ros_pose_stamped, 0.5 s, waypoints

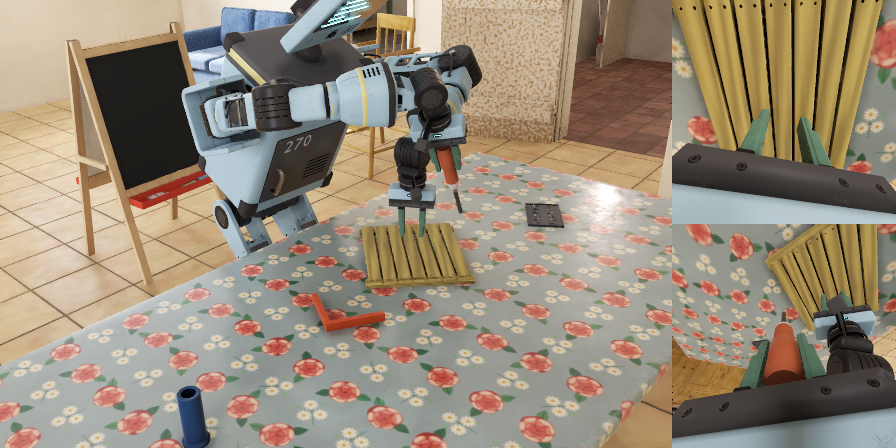R 583 -18 290, -4 43 -90, -87 -46 -18, 34. L 456 13 73, 1 -1 -100, -85 -52 0, 37. Base. Camera 1412 -1163 810, -65 62 -43, 70 71 -4
right_pose: {position: {x: 0.5834, y: -0.0179, z: 0.2898}, orientation: {x: -0.845, y: 0.487, z: 0.127, w: 0.179}}
right_gripper: {position: 0.0342}
left_pose: {position: {x: 0.4565, y: 0.0128, z: 0.0730}, orientation: {x: 0.873, y: -0.488, z: 0.007, w: 0.003}}
left_gripper: {position: 0.0370}
base: {forward: 0.0000, left: 0.0000, turn_left: 0.000}

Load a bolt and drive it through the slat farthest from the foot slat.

right_pose: {position: {x: 0.5833, y: -0.0186, z: 0.2897}, orientation: {x: -0.844, y: 0.492, z: 0.124, w: 0.176}}
right_gripper: {position: 0.0000}
left_pose: {position: {x: 0.4566, y: 0.0127, z: 0.0732}, orientation: {x: 0.873, y: -0.488, z: 0.008, w: 0.006}}
base: {forward: 0.0000, left: 0.0447, turn_left: -0.002}
